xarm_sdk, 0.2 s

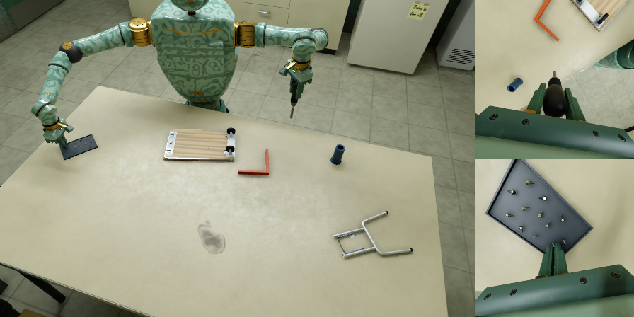R 511 -568 775, 0 -1 -100, 100 -5 0, 2. L 445 438 1057, 0 0 -100, -89 -45 0, 34. Base. Camera 1477 246 1854, -65 -2 -76, -4 100 1
right.set_servo_cartesian([511.2, -568.0, 775.1, 180.0, 0.4, 87.4])
right.set_gripper_position(16)
left.set_servo_cartesian([445.0, 438.0, 1057.1, 179.9, 0.2, -63.2])
left.set_gripper_position(264)
base.move(0.0, 0.0, 0.0)

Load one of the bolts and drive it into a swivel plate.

right.set_servo_cartesian([511.1, -568.2, 774.6, 179.9, 0.4, 87.4])
right.set_gripper_position(33)
left.set_servo_cartesian([445.1, 437.7, 1058.1, 180.0, 0.2, -63.2])
left.set_gripper_position(187)
